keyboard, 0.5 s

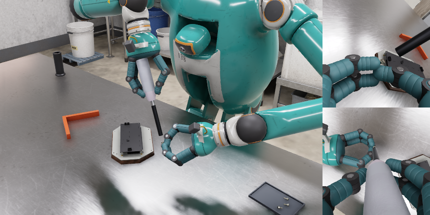R -30 366 785, 18 92 -36, -93 27 23, 18, tips 0 -17 143, 12 20 145, -12 17 145. L 1 507 732, -90 37 22, 0 -51 86, 0, tips 0 5 129, 12 -4 130, -12 -3 130. Base. Camera 608, 0 47 88, 100 1 0

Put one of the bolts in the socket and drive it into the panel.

R> x15 L> a2 r12 w4
